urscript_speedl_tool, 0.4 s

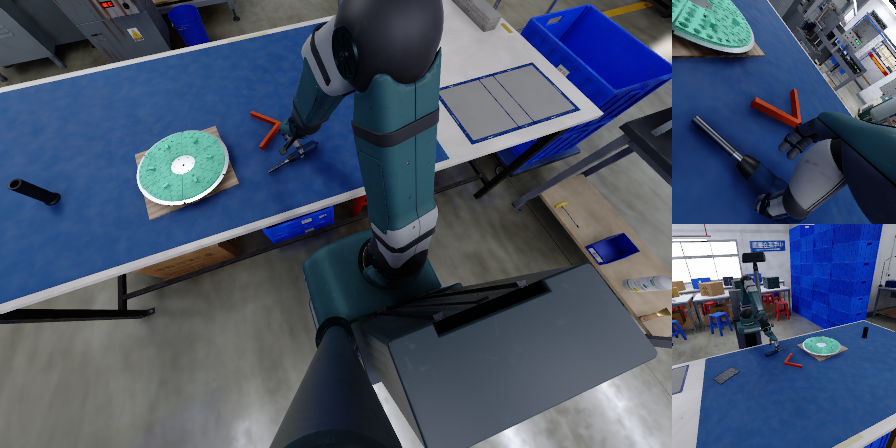R -139 618 523, 5 100 4, -59 0 81, 60, tips 15 9 124, 21 84 125, 4 84 125. Base. Camera 676, 0 93 36, 100 0 0

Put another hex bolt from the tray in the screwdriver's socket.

speedl(in_tool([0.000, -0.001, -0.008, 0.00, 0.00, 0.00]), a=5)
rq_move(96)
set_thumb([0.000, 0.000, 0.000])
set_index([0.000, 0.000, 0.000])
set_middle([0.000, 0.000, 0.000])
set_base([0.000, 0.000, 0.000])
